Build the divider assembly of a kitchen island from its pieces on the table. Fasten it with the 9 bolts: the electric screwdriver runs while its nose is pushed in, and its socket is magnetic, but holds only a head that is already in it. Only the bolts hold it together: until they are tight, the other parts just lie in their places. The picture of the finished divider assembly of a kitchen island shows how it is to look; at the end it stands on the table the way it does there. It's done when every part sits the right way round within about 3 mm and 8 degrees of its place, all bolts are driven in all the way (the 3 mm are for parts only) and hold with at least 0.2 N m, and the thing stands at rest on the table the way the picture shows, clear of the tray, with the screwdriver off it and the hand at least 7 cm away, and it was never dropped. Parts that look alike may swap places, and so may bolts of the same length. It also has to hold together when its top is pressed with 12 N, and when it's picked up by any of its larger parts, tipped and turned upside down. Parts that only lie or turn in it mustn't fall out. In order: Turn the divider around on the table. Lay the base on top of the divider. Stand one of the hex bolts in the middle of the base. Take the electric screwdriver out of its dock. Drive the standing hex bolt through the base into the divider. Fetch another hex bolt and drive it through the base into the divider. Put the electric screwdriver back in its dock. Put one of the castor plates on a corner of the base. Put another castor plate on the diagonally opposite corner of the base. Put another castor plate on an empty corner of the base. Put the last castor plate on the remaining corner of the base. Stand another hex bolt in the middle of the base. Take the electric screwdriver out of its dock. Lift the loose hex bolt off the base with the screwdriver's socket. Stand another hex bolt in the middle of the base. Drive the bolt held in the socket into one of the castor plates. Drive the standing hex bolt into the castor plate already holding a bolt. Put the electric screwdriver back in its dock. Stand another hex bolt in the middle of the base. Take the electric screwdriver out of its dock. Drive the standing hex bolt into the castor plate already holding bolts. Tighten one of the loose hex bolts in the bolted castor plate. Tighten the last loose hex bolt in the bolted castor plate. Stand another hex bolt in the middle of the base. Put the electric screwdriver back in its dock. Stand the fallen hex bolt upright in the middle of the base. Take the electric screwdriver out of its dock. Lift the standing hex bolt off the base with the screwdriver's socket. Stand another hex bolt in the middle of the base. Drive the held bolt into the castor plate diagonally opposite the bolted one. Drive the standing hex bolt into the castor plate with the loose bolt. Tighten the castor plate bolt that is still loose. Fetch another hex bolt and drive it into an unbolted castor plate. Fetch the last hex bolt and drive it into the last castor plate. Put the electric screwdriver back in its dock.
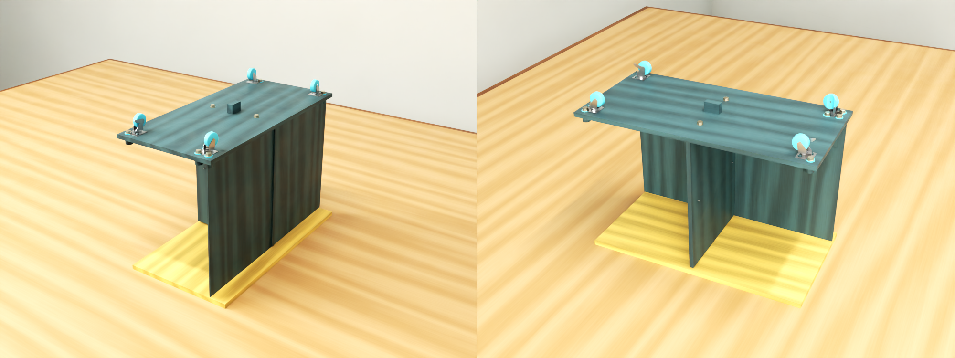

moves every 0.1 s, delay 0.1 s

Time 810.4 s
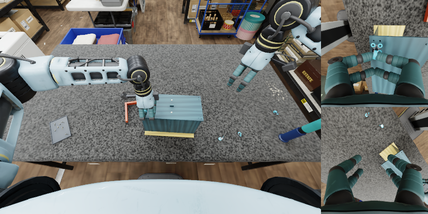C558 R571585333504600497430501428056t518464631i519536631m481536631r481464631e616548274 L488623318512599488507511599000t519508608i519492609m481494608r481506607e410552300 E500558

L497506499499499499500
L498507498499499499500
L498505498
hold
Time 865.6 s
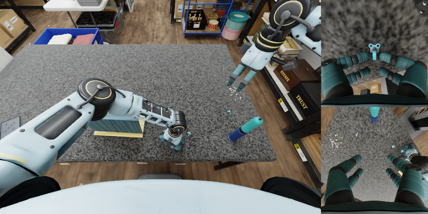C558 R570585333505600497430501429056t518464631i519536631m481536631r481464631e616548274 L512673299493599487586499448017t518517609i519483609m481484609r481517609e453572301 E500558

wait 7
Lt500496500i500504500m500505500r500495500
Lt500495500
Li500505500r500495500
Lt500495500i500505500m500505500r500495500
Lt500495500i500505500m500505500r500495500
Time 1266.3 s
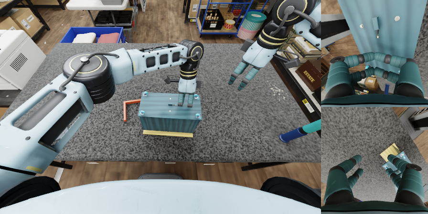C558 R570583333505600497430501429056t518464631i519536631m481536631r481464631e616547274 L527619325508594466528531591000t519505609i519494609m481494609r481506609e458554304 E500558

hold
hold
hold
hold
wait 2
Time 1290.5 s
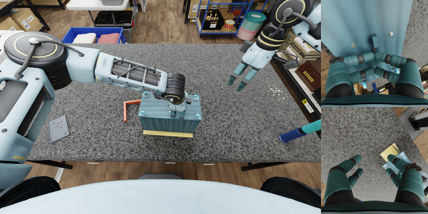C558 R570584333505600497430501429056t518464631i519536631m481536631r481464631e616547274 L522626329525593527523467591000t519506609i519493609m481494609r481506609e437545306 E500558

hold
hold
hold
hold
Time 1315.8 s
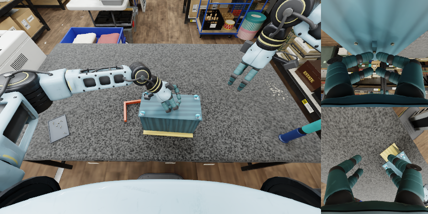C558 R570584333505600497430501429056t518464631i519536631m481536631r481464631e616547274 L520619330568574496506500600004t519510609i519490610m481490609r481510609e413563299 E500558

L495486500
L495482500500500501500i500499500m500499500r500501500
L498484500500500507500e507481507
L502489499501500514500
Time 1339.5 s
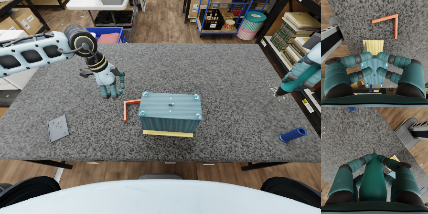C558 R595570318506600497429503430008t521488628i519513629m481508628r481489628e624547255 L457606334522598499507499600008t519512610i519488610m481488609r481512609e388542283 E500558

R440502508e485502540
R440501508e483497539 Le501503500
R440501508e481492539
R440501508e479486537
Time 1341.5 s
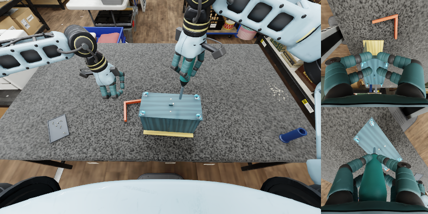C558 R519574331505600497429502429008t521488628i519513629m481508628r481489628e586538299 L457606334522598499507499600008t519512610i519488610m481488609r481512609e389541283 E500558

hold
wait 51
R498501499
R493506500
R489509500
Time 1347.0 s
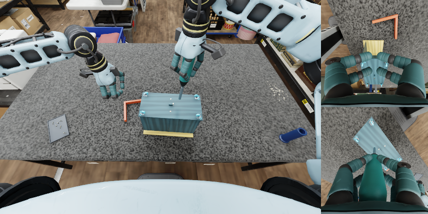C558 R518574331505600497429502429008t521488628i519513629m481508628r481489628e586538299 L457606334522598499507499600008t519512610i519488610m481488609r481512609e389541283 E500558

R488510500500500499500
R491508500
hold
R498501499
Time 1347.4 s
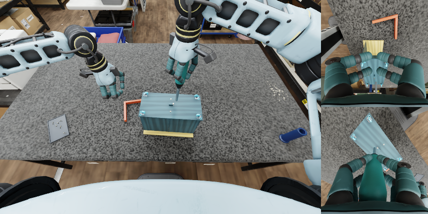C558 R515578332506600497429502429008t521488628i519513629m481508628r481489628e584539301 L457606334522598499507499600008t519512610i519488610m481488609r481512609e389541282 E500558

hold
hold
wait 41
R499499496e500497499
R495499492
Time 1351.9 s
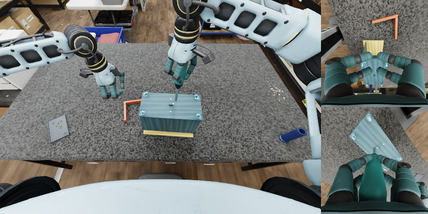C558 R514578332506600497429502429008t521488628i519513629m481508628r481489628e583539301 L457606334522598499507499600008t519512610i519488610m481488609r481512609e389541283 E500558

R494501490501500500500
R495502491
R497503494
hold
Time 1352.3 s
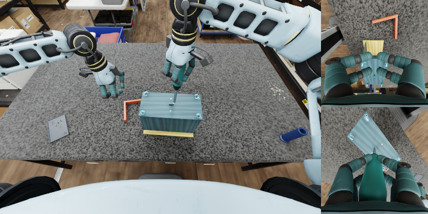C558 R513578329506600498429503429008t521488628i519512629m481508628r481489628e583537301 L457605334522598499507499600008t519512610i519488610m481488609r481512609e389541283 E500558

hold
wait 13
R501499499
R501500498
R501501498
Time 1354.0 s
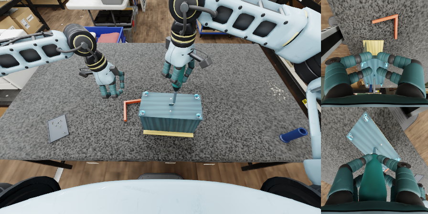C558 R512579329506600498429503429008t521488628i519512629m481508628r481489628e583538301 L457605334522598499507499600008t519512610i519488610m481488609r481512609e389541282 E500558

hold
R502500499
hold
hold
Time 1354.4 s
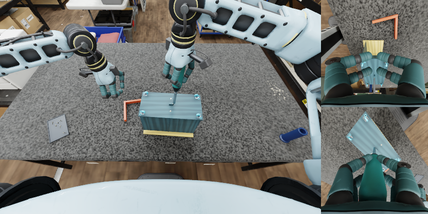C558 R513580329506600498429503429008t521488628i519512629m481508628r481489628e583538301 L457605334522598499507499600008t519512610i519488610m481488609r481512609e389541282 E500558

hold
hold
hold
hold
hold
hold
hold
hold
hold
hold
hold
R500499498
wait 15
R500499499
hold
hold
hold
hold
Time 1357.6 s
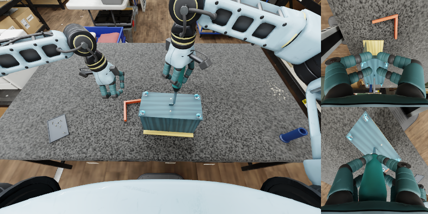C558 R513580329506600498429503429008t521488628i519512629m481508628r481489628e583538301 L457605334522598499507499600008t519512610i519488610m481488609r481512609e389541282 E500558

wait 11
R501499499
hold
hold
R501499498
hold
hold
hold
hold
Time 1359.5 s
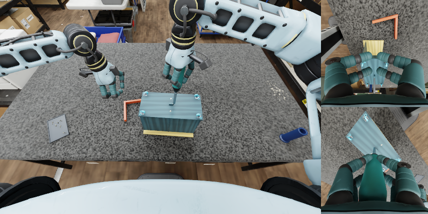C558 R513580329506600498429503429008t521488628i519512629m481508628r481489628e583538301 L457605334522598499507499600008t519512610i519488610m481488609r481512609e389541283 E500558

hold
hold
hold
hold
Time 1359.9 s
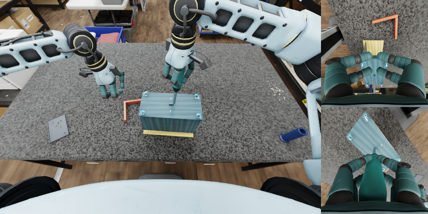C558 R513580329506600498429503429008t521488628i519512629m481508628r481489628e583538301 L457605334522598499507499600008t519512610i519488610m481488609r481512609e389541283 E500558

hold
hold
hold
hold
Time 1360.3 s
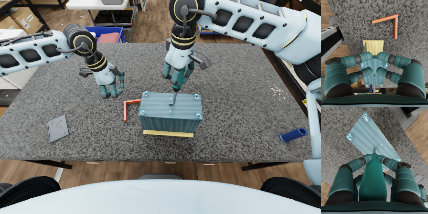C558 R513580329506600498429503429008t521488628i519512629m481508628r481489628e583538301 L457605334522598499507499600008t519512610i519488610m481488609r481512609e389541283 E500558

R501498499
R501497499
hold
hold
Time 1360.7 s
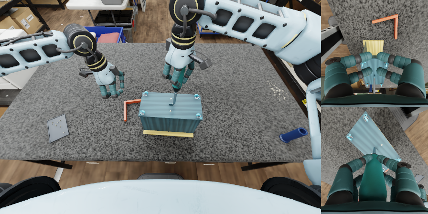C558 R513580329506600498429503429008t521488628i519512629m481508628r481489628e583538301 L457605334522598499507499600008t519512610i519488610m481488609r481512609e389541283 E500558

R499497498
hold
R498498499
hold
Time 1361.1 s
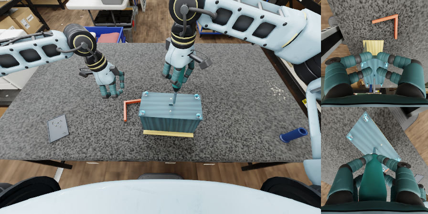C558 R512580329506600498429503429008t521488628i519512629m481508628r481489628e583538301 L457605334522598499507499600008t519512610i519488610m481488609r481512609e389541282 E500558

hold
hold
hold
R501498498
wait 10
R501499499
hold
R501500499
hold
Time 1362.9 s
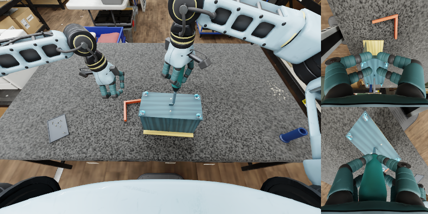C558 R512580329506600498429503429008t521488628i519512629m481508628r481489628e582538301 L457605334522598499507499600008t519512610i519488610m481488609r481512609e389541282 E500558

hold
R500500498
hold
hold
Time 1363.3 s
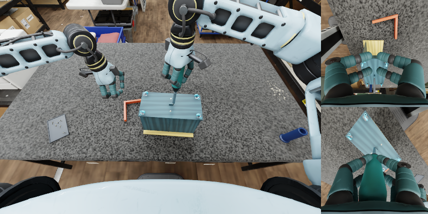C558 R512580329506600498429503429008t521488628i519512629m481508628r481489628e582538301 L457605334522598499507499600008t519512610i519488610m481488609r481512609e389541282 E500558

R501498499
R501498499
hold
hold
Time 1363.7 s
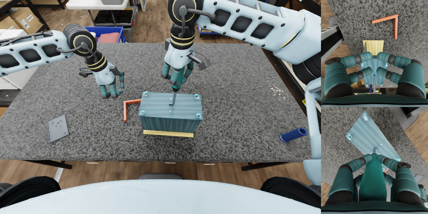C558 R512580329506600498429503429008t521488628i519512629m481508628r481489628e582538301 L457605334522598499507499600008t519512610i519488610m481488609r481512609e389541283 E500558

hold
hold
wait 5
R500499498
hold
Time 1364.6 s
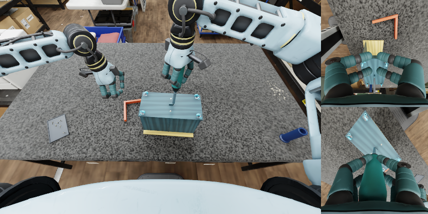C558 R512580329506600498429503429008t521488628i519512629m481508628r481489628e582538301 L457605334522598499507499600008t519512610i519488610m481488609r481512609e389541282 E500558

R499499498
hold
hold
R500499499
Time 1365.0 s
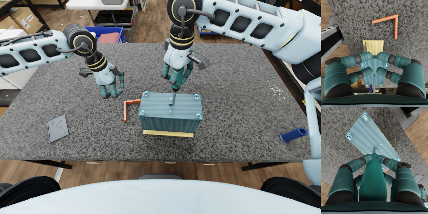C558 R512580329506600498429503429008t521488628i519512629m481508628r481489628e582538301 L457605334522598499507499600008t519512610i519488610m481488609r481512609e389541283 E500558

R500500499
R500501499
R501502499
R501503499
R501504499
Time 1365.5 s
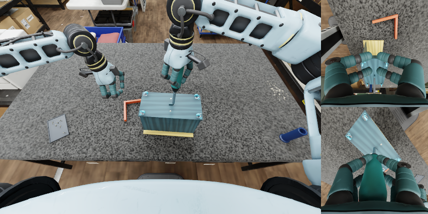C558 R512580329506600498429503429008t521489628i519512629m481508628r481489628e582538302 L457605334522598499507499600008t519512610i519488610m481488609r481512609e389541283 E500558

R501504499
hold
R501503499
hold
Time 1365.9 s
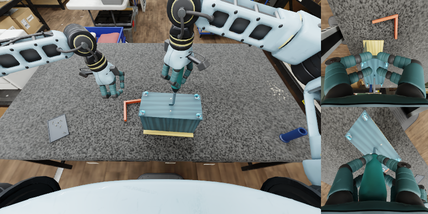C558 R512581330506600498429503429008t521489628i519512629m481508628r481489628e582539302 L457605334522598499507499600008t519512610i519488610m481488609r481512609e389541283 E500558

hold
hold
hold
hold
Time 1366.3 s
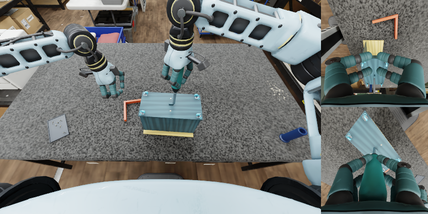C558 R512581330507600497429503429008t521489628i519512629m481508628r481489628e582539302 L457605334522598499507499600008t519512610i519488610m481488609r481512609e389541283 E500558

hold
hold
hold
hold
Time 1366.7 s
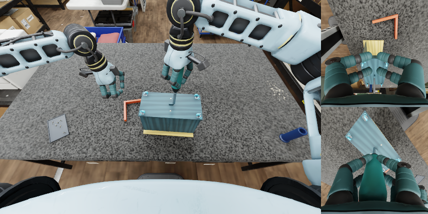C558 R512581330507600497429503429008t521489628i519512629m481508628r481489628e582539302 L457605334522598499507499600008t519512610i519488610m481488609r481512609e389541283 E500558

hold
hold
R500503499
hold
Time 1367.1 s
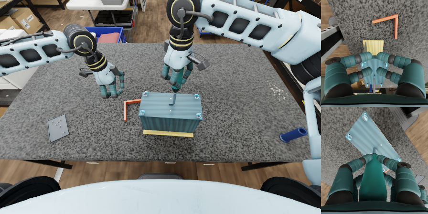C558 R512581330507600498429503429008t521489628i519512629m481508628r481489628e582539302 L457605334522598499507499600008t519512610i519488610m481488609r481512609e389541283 E500558

hold
hold
R500503500
R500503501
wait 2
R500503499
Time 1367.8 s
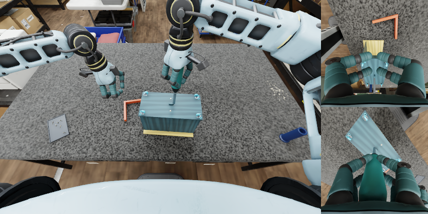C558 R512581330507600497429503429008t521489628i519512629m481508628r481489628e582539302 L457605334522598499507499600008t519512610i519488610m481488609r481512609e389541283 E500558

hold
hold
hold
hold
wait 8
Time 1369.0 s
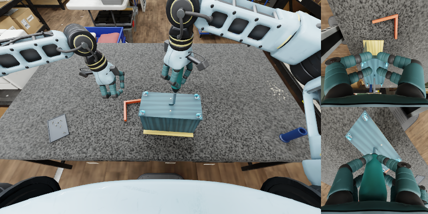C558 R512581330507600497429503429008t521489628i519512629m481508628r481489628e582539302 L457605334522598499507499600008t519512610i519488610m481488609r481512609e389541283 E500558

hold
hold
R500503498
hold
R500503499
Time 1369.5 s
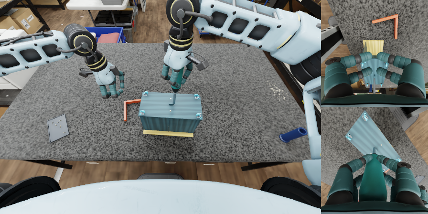C558 R512581330507600497429503429008t521489628i519512629m481508628r481489628e582539302 L457605334522598499507499600008t519512610i519488610m481488609r481512609e389541283 E500558

R500503501
hold
R501503501
hold
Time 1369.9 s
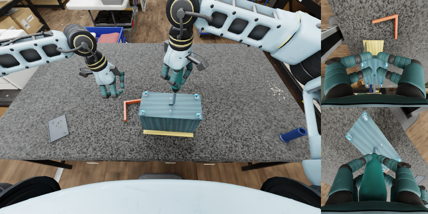C558 R512581330507600497429503429008t521489628i519512629m481508628r481489628e581539302 L457605334522598499507499600008t519512610i519488610m481488609r481512609e389541283 E500558

R500503498
R500502497
hold
R500502499
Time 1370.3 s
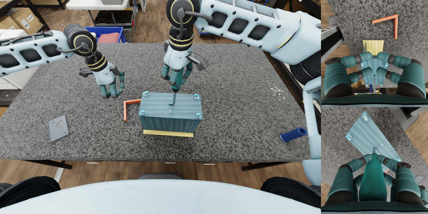C558 R512581330507600497429503429007t521489628i519512629m481508628r481489628e582539302 L457605334522598499507499600008t519512610i519488610m481488609r481512609e389541283 E500558

hold
hold
hold
hold
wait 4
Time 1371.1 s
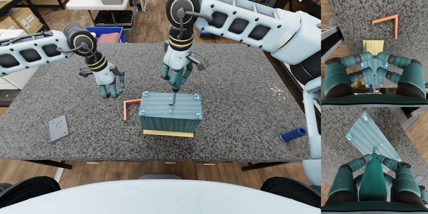C558 R512581330507600498429503429007t521489628i519512629m481508628r481489628e582539302 L457605334522598499507499600008t519512610i519488610m481488609r481512609e389541283 E500558

hold
R501501499
R501499499
R501497499
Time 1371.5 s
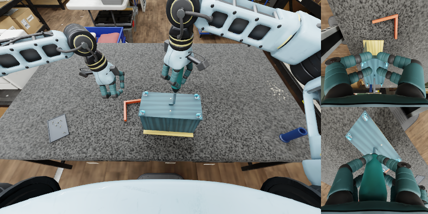C558 R512581330507600498429503429008t521489628i519512629m481508628r481489628e582539302 L457605334522598499507499600008t519512610i519488610m481488609r481512609e389541283 E500558

R501497499
hold
hold
R500499499
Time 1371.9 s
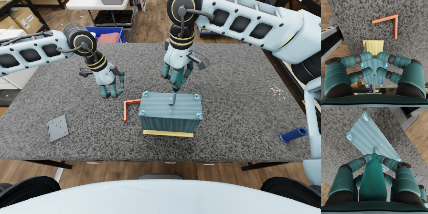C558 R512580329507600497429503429008t521489628i519512629m481508628r481489628e582538302 L457605334522598499507499600008t519512610i519488610m481488609r481512609e389541283 E500558

hold
hold
hold
hold
hold
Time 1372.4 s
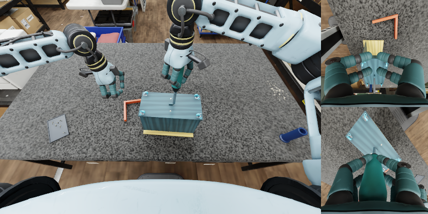C558 R512580329507600497429503429008t521489628i519512629m481508628r481489628e582538302 L457605334522598499507499600008t519512610i519488610m481488609r481512609e389541283 E500558

hold
hold
hold
hold
hold
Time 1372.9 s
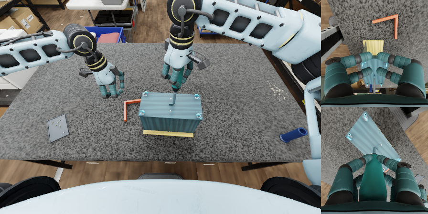C558 R512580329507600498429503429008t521489628i519512629m481508628r481489628e582538302 L457605334522598499507499600008t519512610i519488610m481488609r481512609e389541283 E500558

hold
R501497499
R502490499
R499485498
R490482494500500501500
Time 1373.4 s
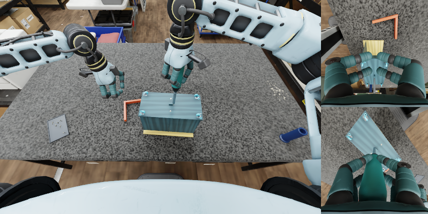C558 R512580329506600498429503429008t521489628i519512629m481508628r481489628e582538301 L457605334522598499507499600008t519512610i519488610m481488609r481512609e389541283 E500558

R479484490
R469487488500500502500
R466490488
R469493489
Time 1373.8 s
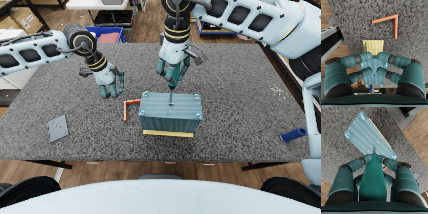C558 R507575328506600497429502429008t521489628i519512629m481508628r481489628e578536302 L457605334522598499507499600008t519512610i519488610m481488609r481512609e388541283 E500558

R477495492
hold
R495497496
hold
